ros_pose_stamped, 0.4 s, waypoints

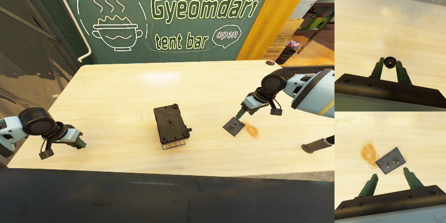R 515 -377 119, 0 -1 -100, -34 94 -1, 71. L 349 427 64, 0 0 -100, 0 100 0, 34. Base. Camera 172 3 578, 60 2 -80, 4 -100 0
right_pose: {position: {x: 0.5150, y: -0.3772, z: 0.1193}, orientation: {x: -0.175, y: 0.985, z: -0.003, w: 0.001}}
right_gripper: {position: 0.0708}
left_pose: {position: {x: 0.3486, y: 0.4266, z: 0.0643}, orientation: {x: -0.001, y: 1.000, z: -0.001, w: 0.000}}
left_gripper: {position: 0.0336}
base: {forward: 0.0000, left: 0.0000, turn_left: 0.000}

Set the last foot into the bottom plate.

right_pose: {position: {x: 0.5151, y: -0.3772, z: 0.1192}, orientation: {x: -0.174, y: 0.985, z: -0.003, w: 0.001}}
left_pose: {position: {x: 0.3965, y: 0.3392, z: 0.0887}, orientation: {x: 0.000, y: 1.000, z: -0.001, w: 0.001}}
left_gripper: {position: 0.0298}
